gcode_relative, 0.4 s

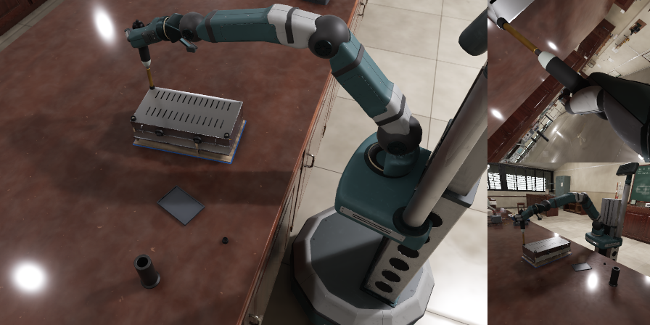R 860 135 278, 88 -43 -20, 40 90 -16, 0, tips 36 65 102, 20 36 72, 6 35 70. Base. Camera 13 847 944, 34 -53 -78, -84 -53 -1

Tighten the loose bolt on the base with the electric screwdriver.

G4 P0
